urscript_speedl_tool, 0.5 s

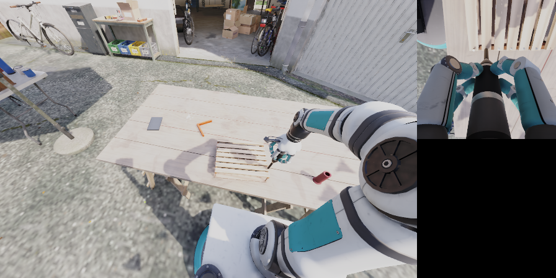R 349 595 370, -2 100 2, 87 1 50, 29, tips 0 -22 145, 22 -7 145, 14 18 145, -13 17 144, -21 -6 145. Base. Head 13 51. Camera 1577, 0 78 63, 100 0 0

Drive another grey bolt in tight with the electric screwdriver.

speedl(in_tool([0.003, -0.001, 0.007, 0.00, 0.00, 0.00]), a=5)
rq_move(232)
set_thumb([0.000, 0.000, 0.000])
set_index([-0.002, 0.000, -0.002])
set_middle([0.000, 0.002, 0.000])
set_ring([-0.001, 0.002, 0.002])
set_little([0.000, 0.000, 0.000])
set_base([0.000, 0.000, 0.000])
set_head([0.00, 0.00])
